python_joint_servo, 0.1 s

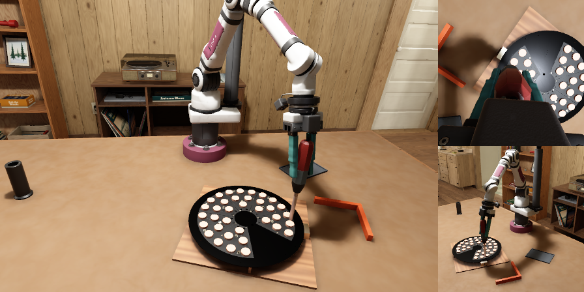R joints -24 27 97 -19 49 4, 440 176 181, 26 4 -97, 18 -98 1, 32. Camera 951 -117 520, -88 16 -46, 16 99 4
arm.servo_j([-0.414, 0.467, 1.684, -0.323, 0.860, 0.073])
arm.gripper.move(0.032)

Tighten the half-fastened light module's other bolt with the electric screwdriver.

arm.servo_j([-0.414, 0.463, 1.682, -0.323, 0.867, 0.069])
arm.gripper.move(0.020)
